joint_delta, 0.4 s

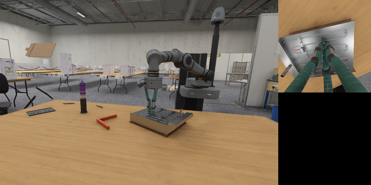R joints -14 59 62 36 -29 98 106, 578 -315 839, 2 0 -100, -1 -100 0, 10. Torso joints 648. Base. Camera 1293 -252 1086, -96 -19 -19, -19 98 2

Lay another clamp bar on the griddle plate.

R500500500500500500500512
